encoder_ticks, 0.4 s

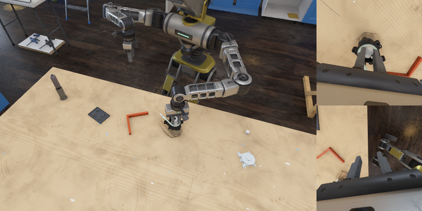R joints 104 58 -84 125 -73 100 -51, 340 -206 248, 0 0 -100, -87 -49 0, 40. L joints 86 44 -90 92 -94 87 -87, 487 215 114, 1 1 -100, 71 -71 0, 19. Torso joints 362. Base. Camera 1054 530 1002, -52 -39 -76, -60 80 -1
3234,2704,1090,3467,1213,3185,1472,40,3024,2547,1024,3093,979,3040,1060,19,362,0,0,2048

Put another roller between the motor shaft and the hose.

3234,2704,1090,3467,1213,3185,1472,40,3012,2546,1019,3089,971,3027,1058,11,361,0,0,2048
